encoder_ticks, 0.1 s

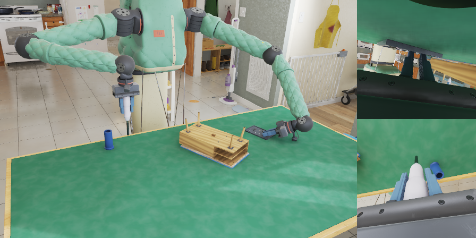R joints 65 74 -74 123 -101 87 49, 608 -402 232, 0 0 -100, -1 -100 0, 35. L joints 68 41 -102 60 139 -97 49, 747 338 18, -67 -58 -47, 66 -75 0, 12. Torso joints 762. Base. Camera 1829 -773 766, -81 42 -42, 45 89 2
2786,2886,1203,3449,901,3034,2608,35,2818,2519,892,2725,3634,948,2607,12,762,0,0,2048

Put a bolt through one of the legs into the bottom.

2786,2887,1203,3449,901,3035,2608,0,2818,2519,893,2726,3634,949,2608,0,762,0,0,2048
